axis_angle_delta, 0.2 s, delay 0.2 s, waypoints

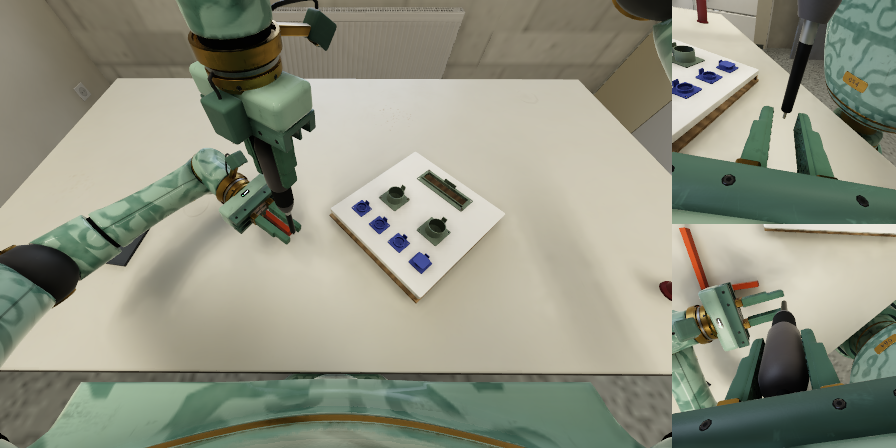R 402 79 275, 0 0 -100, -57 -82 0, 34. L 407 88 106, -56 -81 -19, -82 57 0, 22. Base. Head 0 58. Camera 174 0 507, 53 0 -85, 0 -100 0

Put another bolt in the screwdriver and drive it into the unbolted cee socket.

right position: 0.0 0.0 0.5; rotation: 0.76 -0.58 -0.30 0.4; gripper: 0.0
left position: 0.0 0.0 0.0; rotation: 0.97 0.00 0.24 0.2
base: 0.0 0.0 0.0
head: 0.2 0.0
